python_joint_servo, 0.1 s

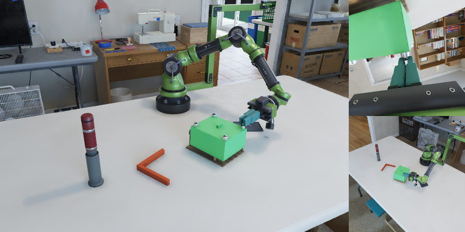R joints -56 60 -35 85 -74 94 102, 464 58 129, 23 -96 -17, 97 23 1, 6. Camera 1163 -548 581, -81 39 -44, 43 90 1
arm.servo_j([-0.971, 1.040, -0.611, 1.478, -1.298, 1.635, 1.786])
arm.gripper.move(0.006)

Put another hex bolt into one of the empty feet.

arm.gripper.move(0.020)
